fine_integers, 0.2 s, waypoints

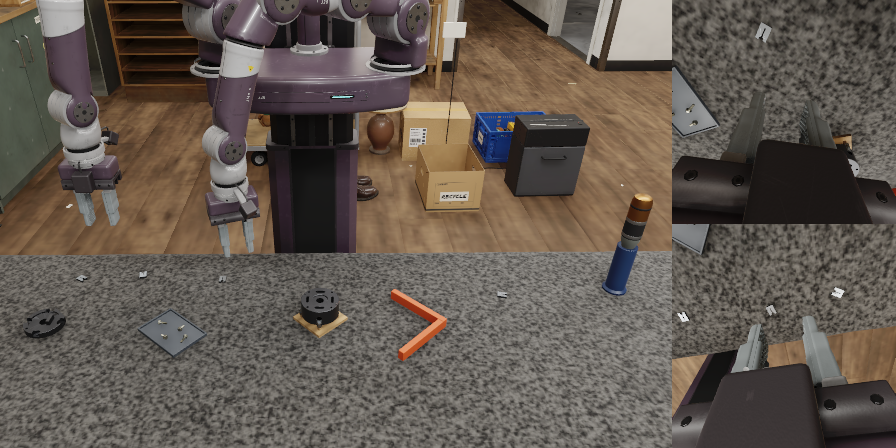R 325 -407 181, 0 0 -100, -1 -100 0, 36. L 329 -148 110, -1 1 -100, -31 95 1, 36. Base. Camera 1277 28 748, -85 2 -53, 2 100 0
32462,-40727,18089,-31386,153,35,3636,32933,-14835,11020,5004,-30974,-220,3636,0,0,0

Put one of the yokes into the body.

32513,-40668,18173,-31419,9,48,3636,31349,-19070,6119,654,-31378,-88,3636,35,-34,3
